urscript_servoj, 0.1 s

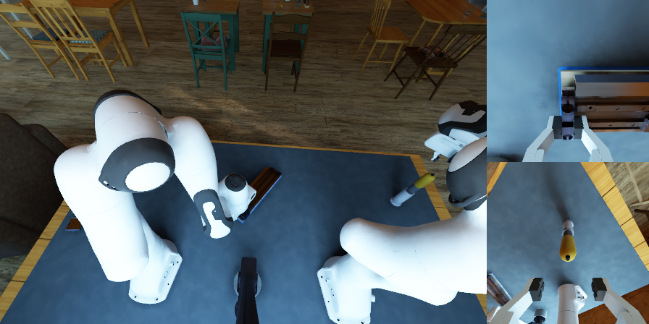R joints -30 -12 -12 136 -3 55 2, 405 -673 303, 0 0 -100, -67 -74 0, 58. L joints 53 14 1 162 -13 3 -57, 258 62 36, 2 -1 -100, 83 -56 2, 12. Camera -87 7 904, 58 5 -81, 9 -100 0
servoj([-0.5319, -0.2111, -0.2008, 2.3820, -0.0503, 0.9682, 0.0366]) # right
rq_move(70) # right
servoj([0.9183, 0.2516, 0.0147, 2.8189, -0.2294, 0.0577, -1.0000]) # left
rq_move(215) # left

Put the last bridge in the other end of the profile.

servoj([0.9214, 0.2594, 0.0096, 2.8177, -0.2320, 0.0504, -0.9984]) # left
rq_move(254) # left
